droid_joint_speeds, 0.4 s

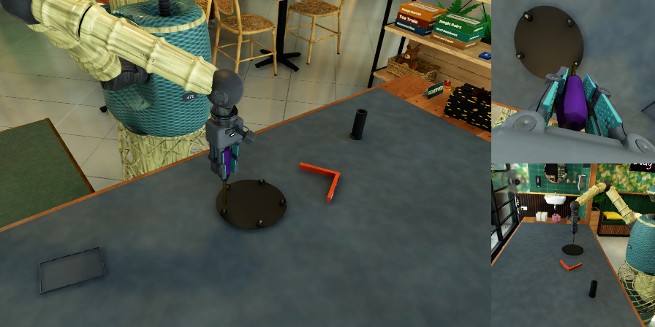R joints 143 31 38 104 -46 -69 -144, 709 -180 178, -4 2 -100, 10 -100 -2, 28. Torso joints 428. Camera 1401 -633 830, -63 48 -61, 58 81 3

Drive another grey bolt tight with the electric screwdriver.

[0.02, -0.02, -0.03, 0.03, -0.06, 0.04, 0.04, 1.00, 0.000]
